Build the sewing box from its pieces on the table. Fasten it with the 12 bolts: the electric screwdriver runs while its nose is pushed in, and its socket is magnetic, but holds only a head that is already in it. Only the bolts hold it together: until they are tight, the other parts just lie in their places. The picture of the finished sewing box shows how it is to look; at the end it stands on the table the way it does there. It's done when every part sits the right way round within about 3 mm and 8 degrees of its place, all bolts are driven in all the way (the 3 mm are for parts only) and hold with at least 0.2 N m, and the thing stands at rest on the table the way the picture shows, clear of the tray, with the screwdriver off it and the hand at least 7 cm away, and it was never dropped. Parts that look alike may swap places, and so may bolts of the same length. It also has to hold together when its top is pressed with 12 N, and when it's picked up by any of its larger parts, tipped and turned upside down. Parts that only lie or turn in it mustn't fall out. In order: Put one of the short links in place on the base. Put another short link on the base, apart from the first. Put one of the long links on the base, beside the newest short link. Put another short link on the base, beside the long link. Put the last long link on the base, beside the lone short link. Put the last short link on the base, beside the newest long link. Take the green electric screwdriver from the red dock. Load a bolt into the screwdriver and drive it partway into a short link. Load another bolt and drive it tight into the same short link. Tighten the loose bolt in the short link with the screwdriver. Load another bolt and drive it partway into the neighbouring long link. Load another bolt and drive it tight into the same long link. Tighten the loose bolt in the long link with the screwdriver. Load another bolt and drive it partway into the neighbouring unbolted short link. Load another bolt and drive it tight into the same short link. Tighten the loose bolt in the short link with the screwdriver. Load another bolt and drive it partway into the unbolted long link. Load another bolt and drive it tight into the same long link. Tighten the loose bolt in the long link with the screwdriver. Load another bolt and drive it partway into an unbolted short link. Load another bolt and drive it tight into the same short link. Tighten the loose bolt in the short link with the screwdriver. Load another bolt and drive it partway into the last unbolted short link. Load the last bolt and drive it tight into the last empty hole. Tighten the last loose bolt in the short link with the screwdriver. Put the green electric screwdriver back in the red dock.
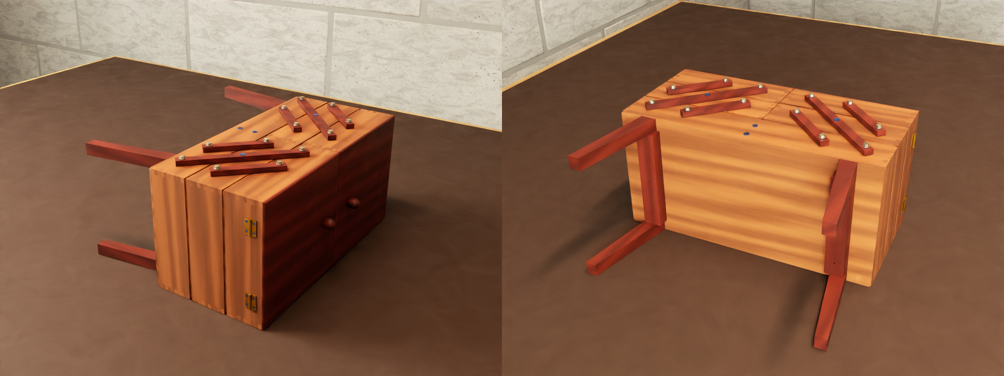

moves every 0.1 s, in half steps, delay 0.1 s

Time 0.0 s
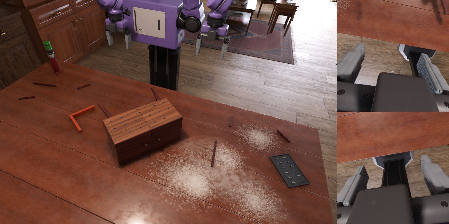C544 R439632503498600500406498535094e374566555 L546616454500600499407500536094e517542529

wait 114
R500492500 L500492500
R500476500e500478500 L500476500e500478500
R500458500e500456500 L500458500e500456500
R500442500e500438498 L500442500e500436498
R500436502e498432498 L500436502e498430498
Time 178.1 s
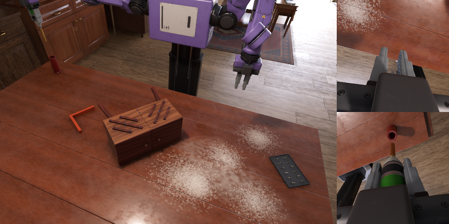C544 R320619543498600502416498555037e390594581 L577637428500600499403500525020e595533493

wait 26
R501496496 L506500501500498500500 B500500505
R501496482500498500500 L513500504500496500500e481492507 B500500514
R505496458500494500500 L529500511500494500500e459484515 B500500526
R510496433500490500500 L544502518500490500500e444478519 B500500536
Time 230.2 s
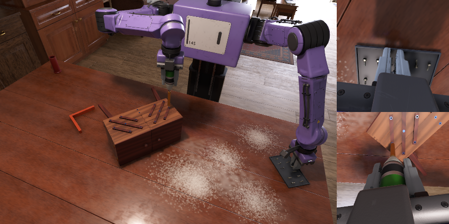C544 R504629420498600500401498510037e438588471 L640701373519598502511500401010e608572406

hold
R500504500
hold
hold
R500502500
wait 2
R502502500
R504500501
R504498503
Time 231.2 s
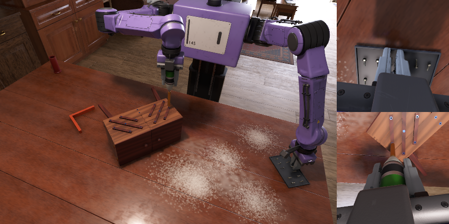C544 R504629420498600500401498510037e438588471 L640701373519598502511500401010e608572406

R502498502
R498496502
R496496501
R496498499
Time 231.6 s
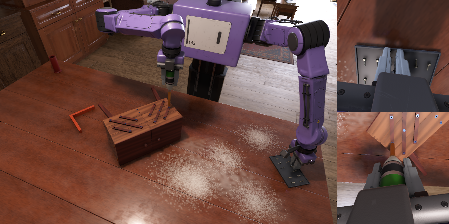C544 R504629420498600500401498510037e438588471 L640701373519598502511500401010e608572406

hold
R499498496
R501498496e503508496
hold
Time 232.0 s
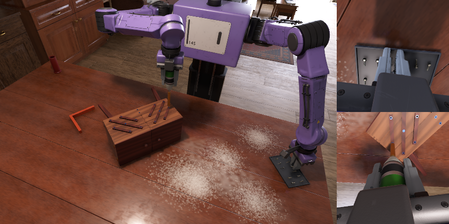C544 R504629420498600500401498510037e438588471 L640701373519598502511500401010e608572406

R506498501
hold
R505496505
R501498504
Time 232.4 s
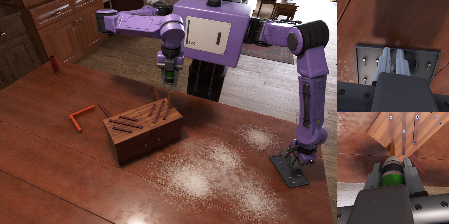C544 R504629420498600500401498510037e439589471 L640701373519598502511500401010e608572406

hold
R498500502
R498500500
hold
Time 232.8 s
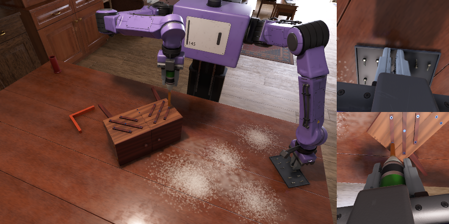C544 R504629420498600500401498510037e438589471 L640701373519598502511500401010e608572406

hold
hold
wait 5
L500500500500500500497
R500502502
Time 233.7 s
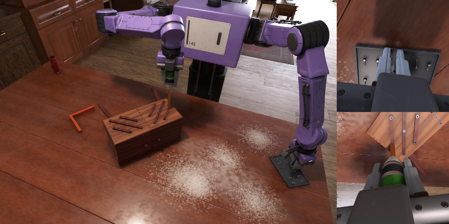C544 R504630420498600500401498510037e438589471 L640701373519598502511500401010e608572406

R500504502
R500506500
R500504500
R502504502
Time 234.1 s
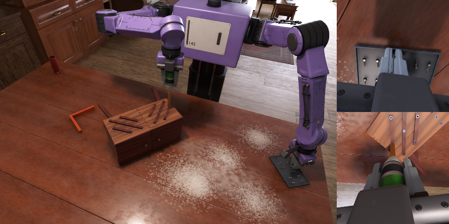C544 R504630420498600500401498510037e438590471 L640701373519598502511500401005e608572406

hold
R501500504
R500498502
R498498502 L498498502
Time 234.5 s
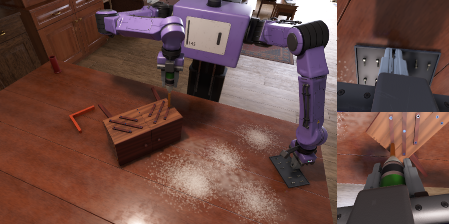C544 R504631421498600500401498510037e438590471 L640701373519598502511500401005e608572406

R496498499 L494498501
R496498497 L490498500
L488500500499500504500
R500498498 L490500500498500512500
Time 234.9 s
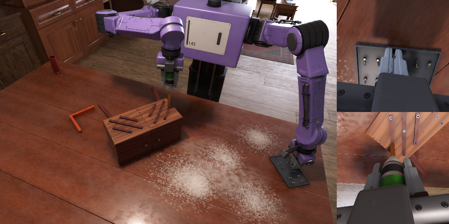C544 R504631420498600500401498510037e438590471 L639700373519598502511500401005e607572407

R502498498 L492502499497500520500
R504498499 L496504499497500526500
R504498501 L498504500498500524500
R502498502 L498504500
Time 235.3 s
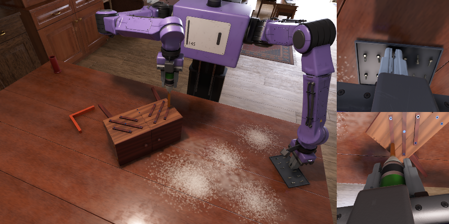C544 R504631420498600500401498510037e438590471 L638701373509600501511500401005e618571408

L500502500499500508495
R498500502
hold
hold
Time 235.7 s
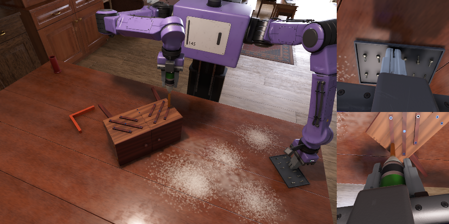C544 R504631420498600500401498510037e438590471 L638701373504600500511500401002e621571409

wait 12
R500502500
R500504500
R500506500
R500508500
R500510500
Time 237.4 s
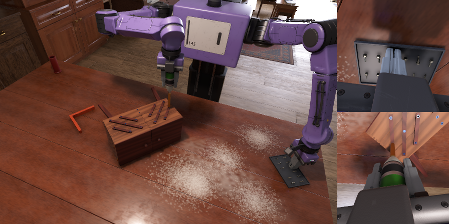C544 R504631421498600500401498510037e438590471 L638701373504600500511500401002e621571409

hold
L498498500
L498494500
L498488500
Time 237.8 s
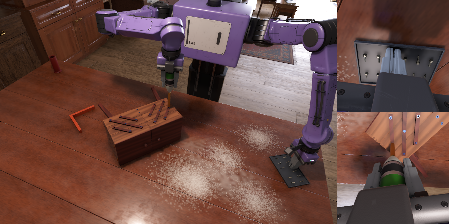C544 R504632421498600500401498510037e438590471 L638701373504600500511500401002e621571409

L500480500
L500474500
R498506500 L500472500
L500472500
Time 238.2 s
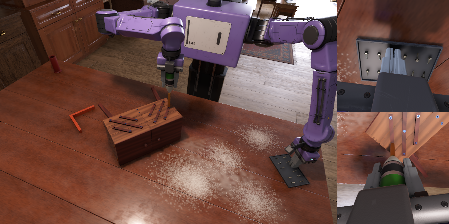C544 R504632420498600500401498510037e438590471 L638698373504600500511499401002e620568410

L500476500
L500480498
L500486498
hold
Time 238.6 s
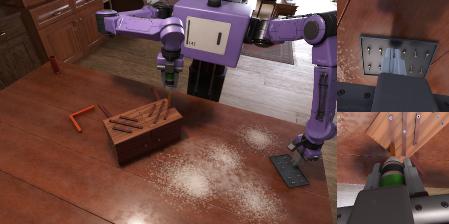C544 R504632421498600500401498510037e438590471 L638694373504600500511500401002e620565411

R500506500 L498496500
L498498500
hold
hold
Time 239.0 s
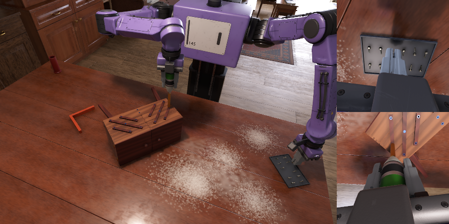C544 R504632421498600500401498510037e438590471 L638693373504600500511500401002e619565411

hold
hold
hold
hold
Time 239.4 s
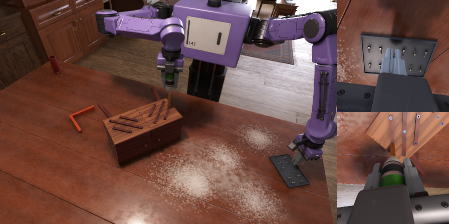C544 R504632420498600500401498510037e438590471 L638693373504600500511500401002e619565411

hold
hold
hold
hold
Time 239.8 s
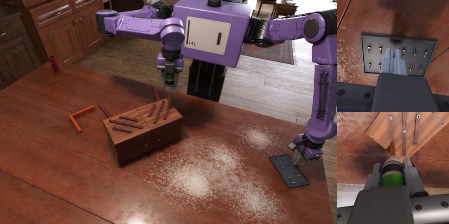C544 R504632420498600500401498510037e438590471 L638693373504600500511500401002e619565411

hold
hold
hold
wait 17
L496496501
